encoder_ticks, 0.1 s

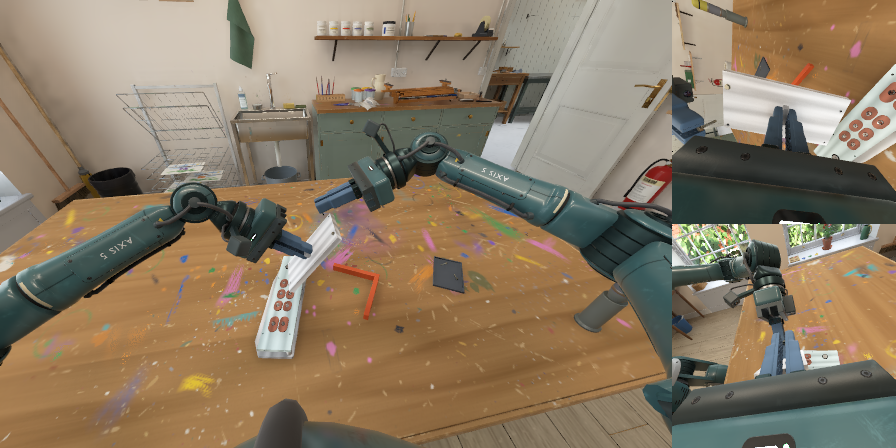R joints 77 47 -70 95 -45 56 -56, 491 -59 1041, 0 92 -39, 100 -1 -2, 6. L joints 67 33 -65 98 -79 60 -126, 472 -16 948, -1 -79 -62, -1 62 -79, 6. Torso joints 333. Base. Camera 115 -16 1276, 79 -15 -60, -18 -98 0
2927,2588,1256,3125,1532,2690,1412,6,2811,2427,1310,3158,1151,2731,611,6,333,0,0,2048

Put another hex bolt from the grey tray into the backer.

2907,2583,1255,3126,1524,2675,1388,0,2811,2427,1310,3159,1151,2731,610,0,333,0,0,2048
